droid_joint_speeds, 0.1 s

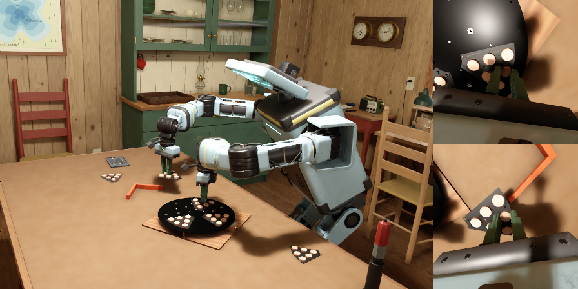R joints 122 29 -100 82 -87 81 14, 587 -164 93, 1 1 -100, 62 -79 0, 20. L joints 115 17 -100 101 -97 79 60, 454 26 43, 0 -1 -100, -41 -91 0, 20. Torso joints 370. Base. Camera 773 1462 719, -23 -93 -29, -97 22 6

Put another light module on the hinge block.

[0.00, 0.00, 0.00, 0.01, 0.00, 0.00, 0.00, 1.00, 0.00, -0.02, 0.00, 0.02, 0.00, 0.01, -0.05, 0.68, 0.000, 0.000, 0.000, 0.00]
